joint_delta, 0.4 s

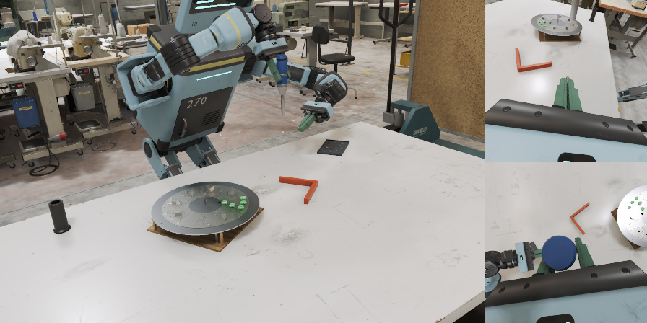R joints 142 11 -79 95 -98 101 -97, 522 10 339, 50 0 -87, -1 -100 0, 34. L joints 90 50 -63 100 -57 55 -65, 518 110 134, -1 -89 -45, -100 5 -7, 2. Torso joints 345. Base. Camera 1489 -1026 645, -69 60 -39, 67 74 -6

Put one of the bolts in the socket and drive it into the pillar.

R490443484456480484513466 L462452523498565429497498 T501 B500500500
